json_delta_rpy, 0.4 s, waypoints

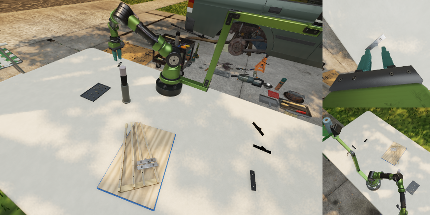R -63 -464 49, 0 0 -100, 99 -13 0, 32. Camera 721 275 562, -66 -29 -69, -47 88 8

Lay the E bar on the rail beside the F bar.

{"arm": {"position": {"x": -1.8, "y": 4.3, "z": -31.1}}}
